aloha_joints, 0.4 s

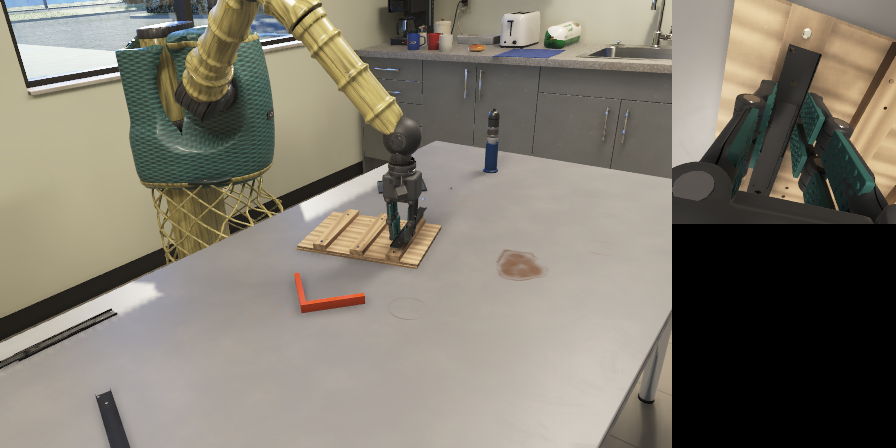R joints 140 32 -10 96 -27 -40 -86, 706 -560 810, 0 0 -100, -98 21 0, 24. Torso joints 527. Base. Camera 831 -1717 1374, -22 88 -42, 98 21 -6
[2.446, 0.551, -0.171, 1.683, -0.463, -0.694, -1.492, 0.22, 0.527, 0.000, 0.000, 0.000]

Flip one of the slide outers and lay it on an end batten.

[2.436, 0.555, -0.169, 1.678, -0.464, -0.688, -1.494, 0.00, 0.527, 0.000, 0.000, 0.000]
